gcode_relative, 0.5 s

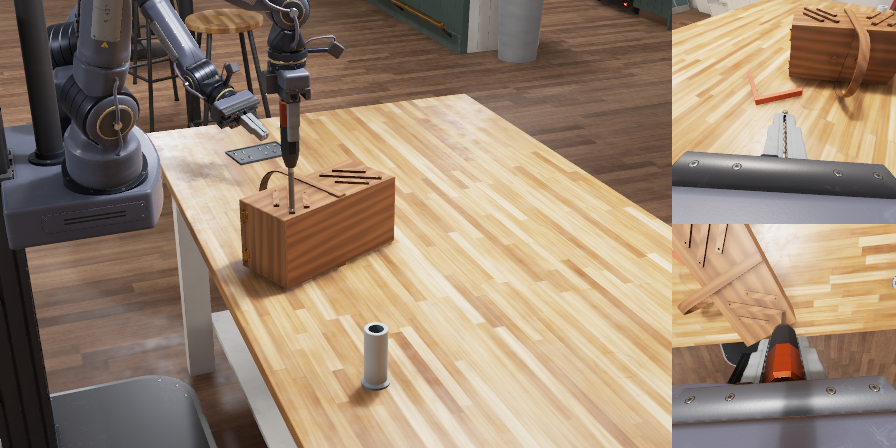R 379 -308 1077, 0 0 -100, 0 -100 0, 32. L 448 156 899, 45 -78 -44, -88 -47 -6, 2. Base. Camera -82 -1859 1673, 30 85 -44, 94 -34 -1

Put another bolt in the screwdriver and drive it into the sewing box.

T1 G91 G1 X0.1 Y0.6 Z-2.6 A0.0 B0.0 C0.0 S0.7
T2 G91 G1 X-11.3 Y-60.0 Z33.3 A-13.7 B-4.0 C1.5 S0.0
